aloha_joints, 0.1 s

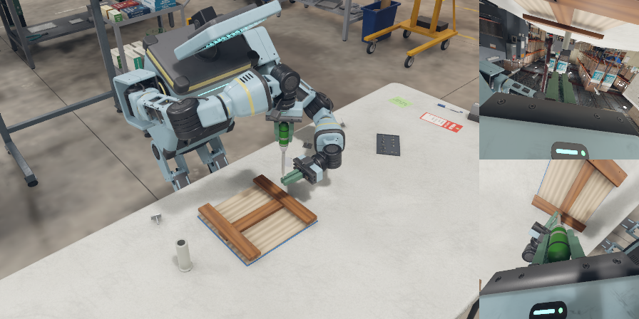R joints 129 7 -83 82 -78 100 -55, 480 26 321, 0 0 -100, -73 -68 0, 31. L joints 67 35 -56 87 137 -56 92, 483 35 136, -12 -99 -9, 99 -12 0, 5. Torso joints 415. Base. Camera 1340 -779 1122, -65 47 -60, 61 79 -4
[1.162, 0.614, -0.985, 1.527, 2.386, -0.979, 1.597, 0.05, 2.250, 0.116, -1.443, 1.434, -1.365, 1.752, -0.966, 0.28, 0.415, 0.000, 0.000, 0.000]

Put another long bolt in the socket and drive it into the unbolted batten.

[1.159, 0.626, -0.977, 1.529, 2.391, -0.990, 1.595, 0.08, 2.251, 0.128, -1.439, 1.446, -1.362, 1.756, -0.973, 0.00, 0.415, 0.000, 0.000, 0.000]
